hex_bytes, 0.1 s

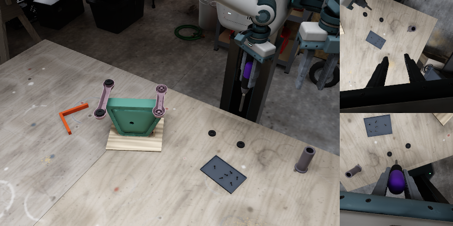R 273 675 854, 0 100 0, -49 0 87, 33. L 371 516 640, 0 100 0, 100 0 -7, 44. Base. Camera 976, 0 70 72, 100 0 0

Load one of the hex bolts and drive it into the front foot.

806804801800800800D1B8007F8800800800800A6F7F57477FE
